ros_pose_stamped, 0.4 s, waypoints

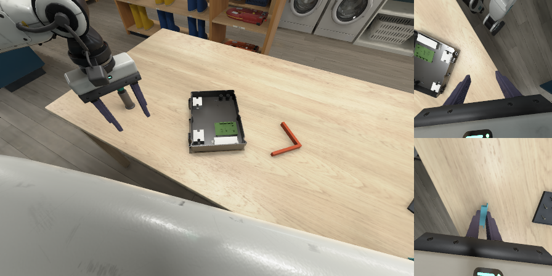R 204 -580 16, -1 -1 -100, 76 -65 0, 16. L 369 300 216, 0 0 -100, -79 61 0, 75. Base. Camera 138 17 568, 53 13 -84, 24 -97 0
right_pose: {position: {x: 0.2040, y: -0.5804, z: 0.0164}, orientation: {x: 0.909, y: 0.416, z: -0.004, w: 0.001}}
right_gripper: {position: 0.0164}
left_pose: {position: {x: 0.3694, y: 0.2996, z: 0.2159}, orientation: {x: -0.442, y: 0.897, z: -0.002, w: 0.000}}
left_gripper: {position: 0.0745}
base: {forward: 0.0000, left: 0.0000, turn_left: 0.000}

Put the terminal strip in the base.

right_pose: {position: {x: 0.2041, y: -0.5799, z: 0.0968}, orientation: {x: 0.909, y: 0.416, z: -0.002, w: -0.002}}
right_gripper: {position: 0.0000}
left_pose: {position: {x: 0.3692, y: 0.2995, z: 0.2160}, orientation: {x: -0.442, y: 0.897, z: -0.002, w: 0.000}}
